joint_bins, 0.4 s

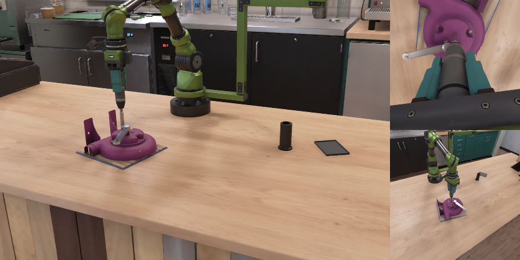R joints 15 25 18 80 -34 91 -129, 459 -24 223, 0 0 -100, -97 -24 0, 33. Camera 1647 825 614, -84 -41 -36, -43 90 -2

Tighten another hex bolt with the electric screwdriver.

123 136 126 94 113 162 112 0
